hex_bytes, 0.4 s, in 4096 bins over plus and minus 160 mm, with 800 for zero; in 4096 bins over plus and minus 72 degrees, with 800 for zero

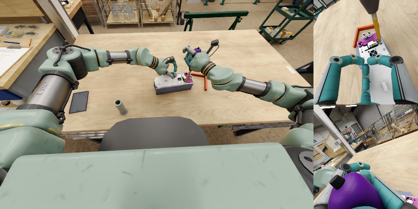R 136 328 498, -55 2 83, 39 89 24, 12, tips 0 3 136, -14 -8 57, 19 -12 85. L 112 463 479, 80 59 15, 24 -7 -97, 8, tips 0 12 133, 10 -6 133, -10 -6 133. Base. Camera 564, 0 87 49, 100 0 0

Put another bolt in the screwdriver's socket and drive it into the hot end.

800800800800800800FFF800800800800800800800800800800800800800800800F19800800800800800800800800800800800800
